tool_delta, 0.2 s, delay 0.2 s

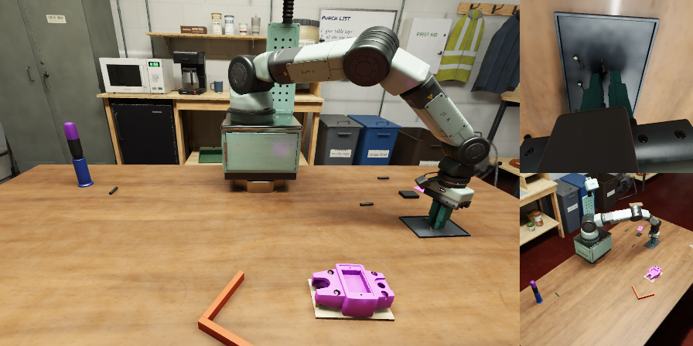R 511 409 605, 0 100 0, 33 0 -95, 11. Camera 1187, 1 41 91, 100 -3 0

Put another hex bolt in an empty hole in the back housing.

R500500503
